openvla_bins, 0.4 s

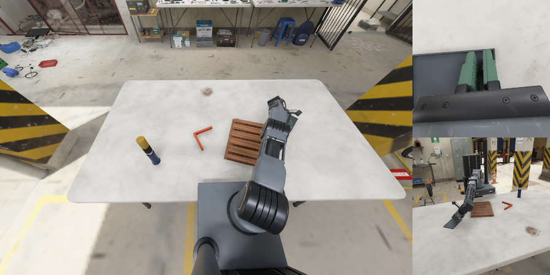R 538 -73 897, 62 71 31, -56 69 -46, 10. Base. Camera 733, 0 -55 -83

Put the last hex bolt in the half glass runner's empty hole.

128 128 128 128 128 128 0 128 128 128
